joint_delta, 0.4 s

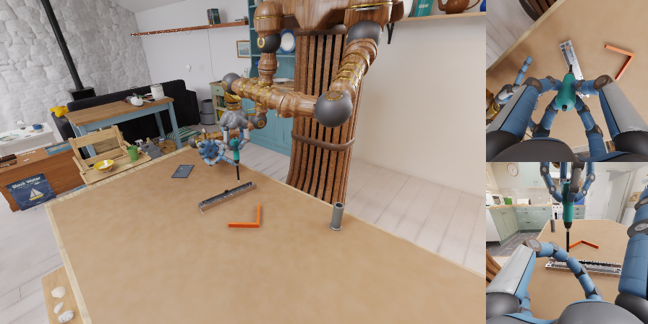R joints 95 7 -66 84 94 -114 41, 496 -236 160, 9 100 0, 71 -6 -70, 3, tips 0 -12 163, 146 0 158, 0 11 163, -146 0 158. L joints 20 69 -90 112 72 -93 12, 511 -98 271, -4 -9 -100, -19 98 -8, 29, tips 0 24 177, 24 -2 179, -1 -25 179, -24 1 176. Torso joints 455. Base. Camera 1161 658 737, -59 -65 -49, -71 70 -7

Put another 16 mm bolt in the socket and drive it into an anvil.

R503497501506500497506501t500500500i499500500m500499500r500500500 L510490475498484517495485t499470481i459499471m498542470r543499466 T497 B500500500
